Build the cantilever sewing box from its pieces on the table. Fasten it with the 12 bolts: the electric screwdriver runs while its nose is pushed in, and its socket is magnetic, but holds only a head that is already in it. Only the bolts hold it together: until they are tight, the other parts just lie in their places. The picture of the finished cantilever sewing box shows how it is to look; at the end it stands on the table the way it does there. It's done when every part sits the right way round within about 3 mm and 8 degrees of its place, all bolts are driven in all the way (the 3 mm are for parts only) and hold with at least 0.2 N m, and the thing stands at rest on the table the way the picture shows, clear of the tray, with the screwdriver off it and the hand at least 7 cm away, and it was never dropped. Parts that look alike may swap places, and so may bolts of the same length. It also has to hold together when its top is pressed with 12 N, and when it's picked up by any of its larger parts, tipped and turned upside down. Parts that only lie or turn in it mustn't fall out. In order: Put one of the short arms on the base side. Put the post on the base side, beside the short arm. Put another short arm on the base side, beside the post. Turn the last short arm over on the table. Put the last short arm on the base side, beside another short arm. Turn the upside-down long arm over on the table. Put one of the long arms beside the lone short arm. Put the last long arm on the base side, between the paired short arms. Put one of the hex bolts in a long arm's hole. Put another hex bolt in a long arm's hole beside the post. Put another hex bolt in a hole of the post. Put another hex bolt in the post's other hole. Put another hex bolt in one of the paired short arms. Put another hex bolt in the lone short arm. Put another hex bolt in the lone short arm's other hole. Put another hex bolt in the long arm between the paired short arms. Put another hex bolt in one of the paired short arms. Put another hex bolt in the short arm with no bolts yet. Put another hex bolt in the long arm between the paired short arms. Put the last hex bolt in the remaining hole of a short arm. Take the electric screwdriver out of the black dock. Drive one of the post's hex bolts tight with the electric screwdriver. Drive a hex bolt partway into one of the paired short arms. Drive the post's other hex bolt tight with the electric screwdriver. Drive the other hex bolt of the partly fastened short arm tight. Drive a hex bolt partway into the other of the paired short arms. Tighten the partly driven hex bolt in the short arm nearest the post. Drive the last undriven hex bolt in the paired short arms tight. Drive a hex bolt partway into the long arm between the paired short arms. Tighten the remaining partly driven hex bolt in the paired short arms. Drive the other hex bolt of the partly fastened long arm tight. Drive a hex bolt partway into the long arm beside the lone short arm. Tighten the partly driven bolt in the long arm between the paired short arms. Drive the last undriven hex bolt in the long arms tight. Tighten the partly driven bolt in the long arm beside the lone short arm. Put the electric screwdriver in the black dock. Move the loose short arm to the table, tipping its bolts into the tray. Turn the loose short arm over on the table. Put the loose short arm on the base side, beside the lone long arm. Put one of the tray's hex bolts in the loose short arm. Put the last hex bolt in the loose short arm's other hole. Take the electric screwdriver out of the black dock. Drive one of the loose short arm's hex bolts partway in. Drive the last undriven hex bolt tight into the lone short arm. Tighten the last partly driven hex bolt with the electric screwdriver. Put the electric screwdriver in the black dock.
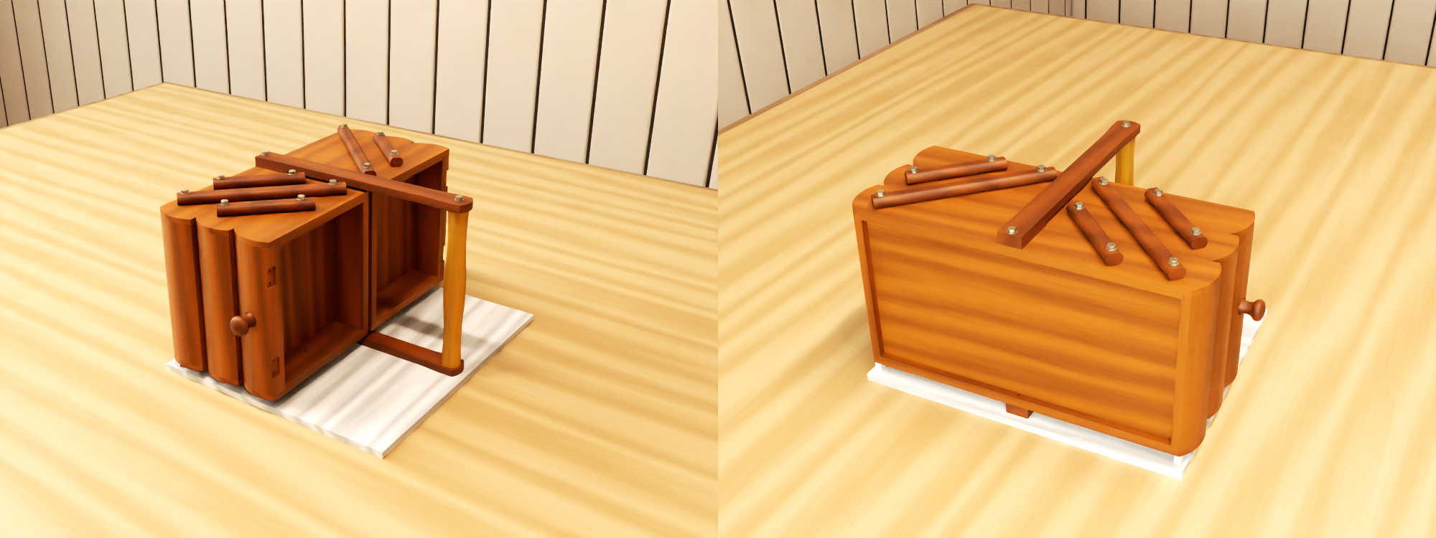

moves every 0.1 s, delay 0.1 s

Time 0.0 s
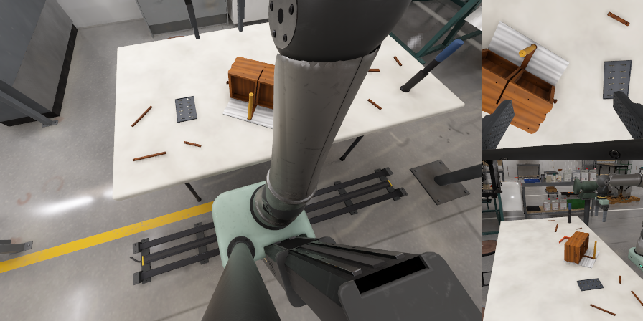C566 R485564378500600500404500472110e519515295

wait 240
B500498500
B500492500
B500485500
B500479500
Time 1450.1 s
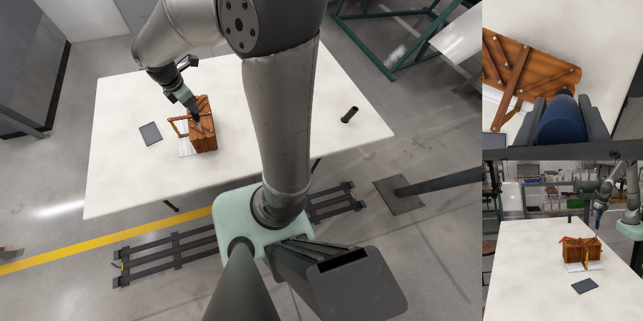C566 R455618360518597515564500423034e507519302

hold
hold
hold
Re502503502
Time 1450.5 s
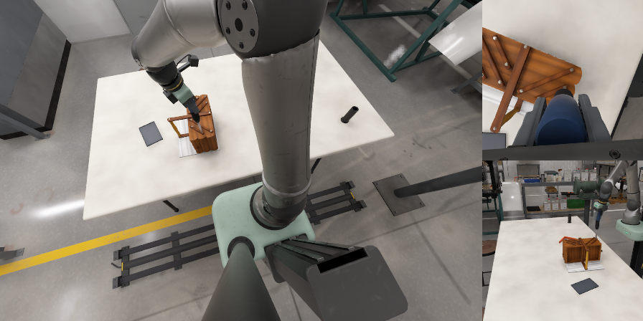C566 R455618360518597515564500423034e507519302

hold
hold
hold
hold
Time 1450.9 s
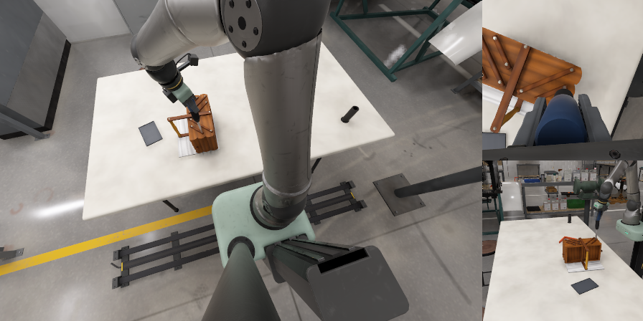C566 R455618360518597515564500423034e508519302

hold
hold
hold
hold
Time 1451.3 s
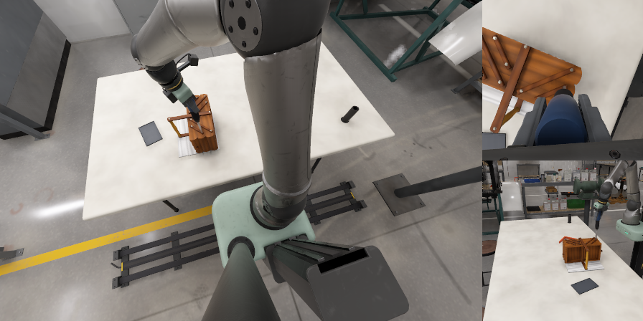C566 R455618360518597515564500423034e508519302

hold
hold
hold
hold
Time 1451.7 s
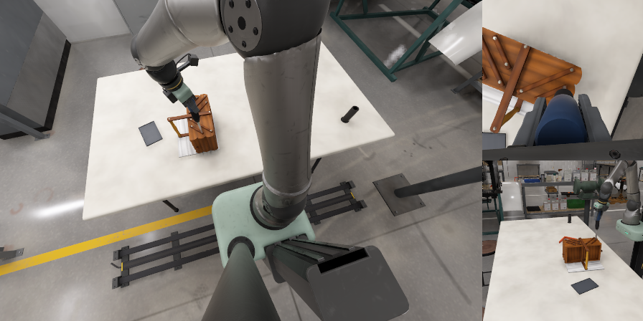C566 R455618360518597515564500423034e508519302

hold
hold
hold
R500503500
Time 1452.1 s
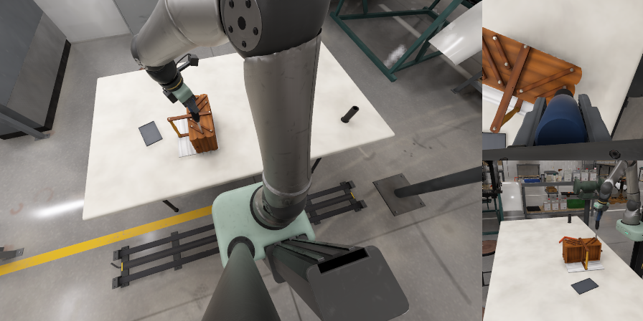C566 R455618360518597515564500423034e508519302

hold
R500503500
hold
R500503500
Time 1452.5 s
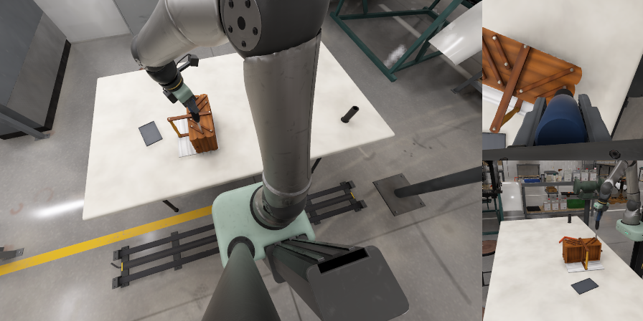C566 R455618360518597515564500423034e508519302

hold
R500504500
hold
hold
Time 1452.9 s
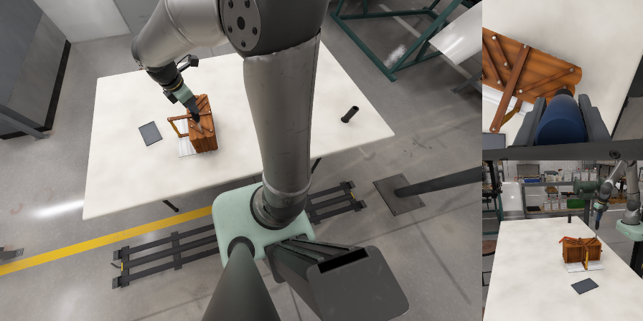C566 R455619360518597515564500423034e508519302

hold
hold
hold
R501504500
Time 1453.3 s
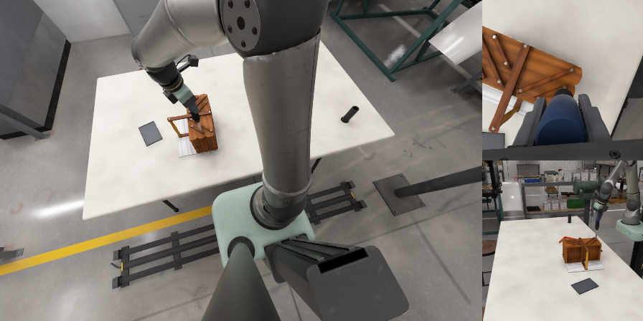C566 R455619360518597515564500423034e508519302

hold
hold
hold
hold
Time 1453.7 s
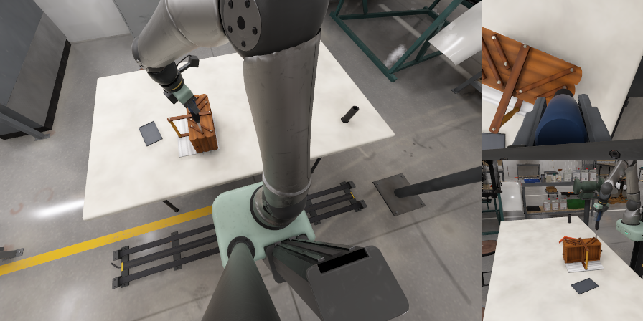C566 R455619360517597515564501423034e508519302

hold
hold
R500504500
hold
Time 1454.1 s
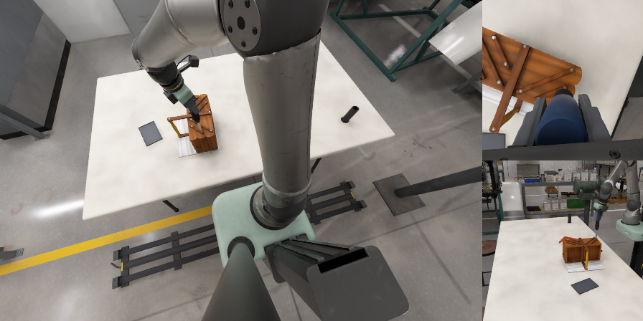C566 R455619360517597515564501423034e508519302

hold
hold
hold
hold
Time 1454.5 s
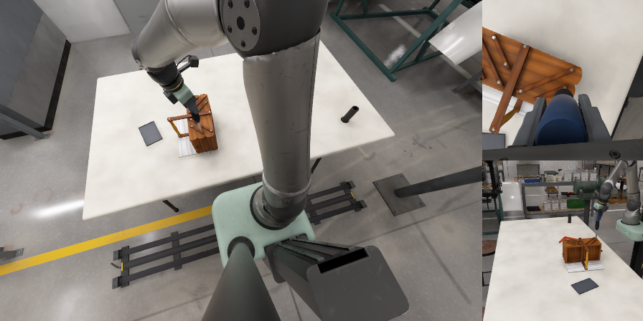C566 R455619360518597515564501423034e508519302

hold
hold
hold
hold
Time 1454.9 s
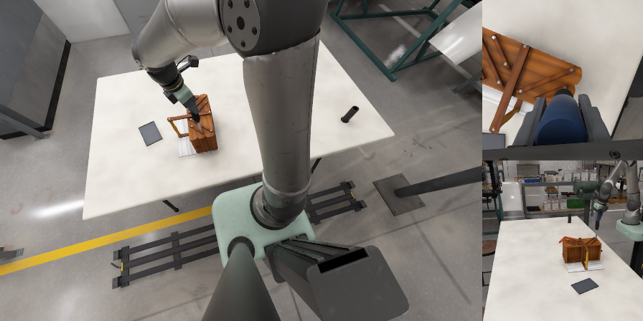C566 R455619360518597515564501423034e508519302

hold
hold
hold
hold
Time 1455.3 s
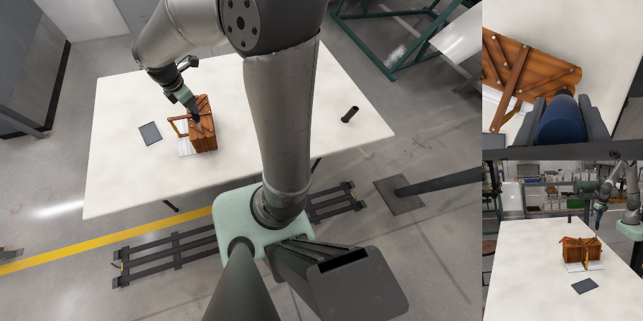C566 R455619360518597515564501423034e508519302

hold
hold
hold
hold
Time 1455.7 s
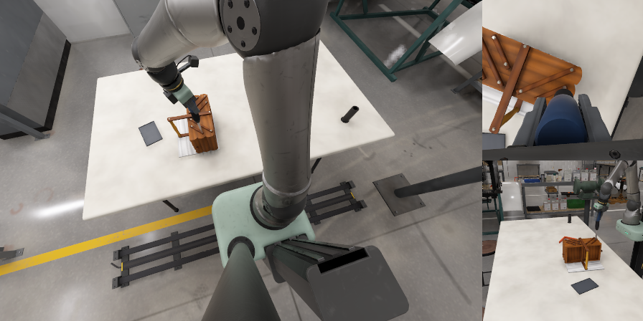C566 R455619360518597515564501423034e508519302

hold
hold
hold
hold
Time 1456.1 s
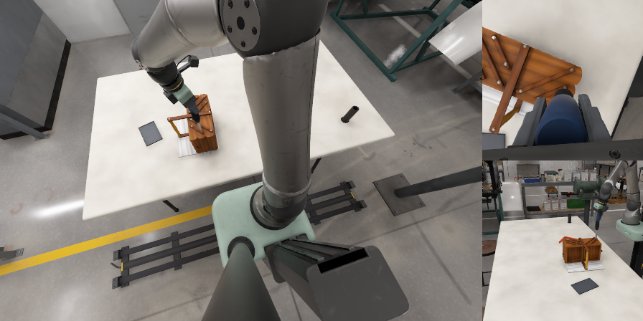C566 R455619360518597515564501423034e508519302

hold
R500503500500499500500
R500501500500497500500
R500500500500495500500
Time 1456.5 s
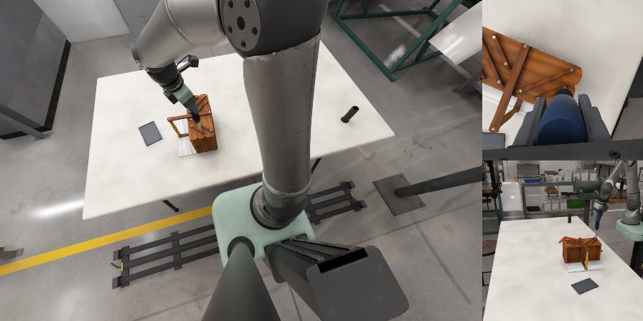C566 R455618360517597516566501425034e508519302

R500499500500493500500
R500498500500493500500
R500498500499495500500
R500497500499497500500
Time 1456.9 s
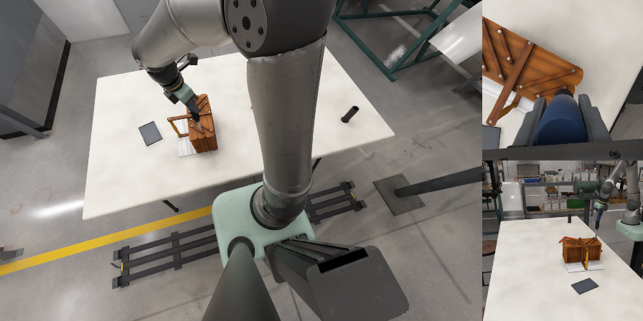C566 R455618360516597517572501431034e509519301

R500496499
R500494499
R500494499
R500497500
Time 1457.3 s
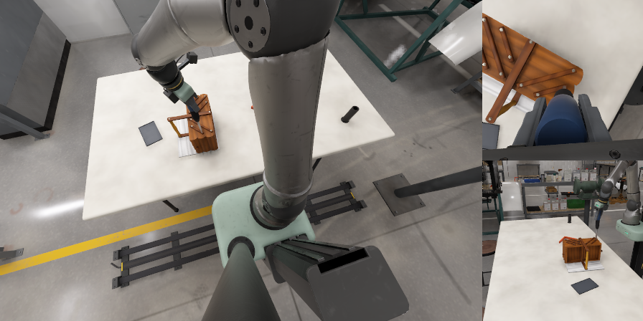C566 R455616360515597517573500432034e510518300

hold
hold
hold
R500499500
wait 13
R499498500
R496494501
R491491503
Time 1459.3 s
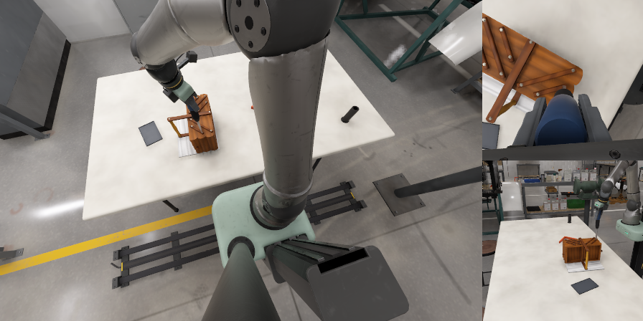C566 R455616360516597517573500431034e509519301

R486493506
R484497507
R486498506
R488498505
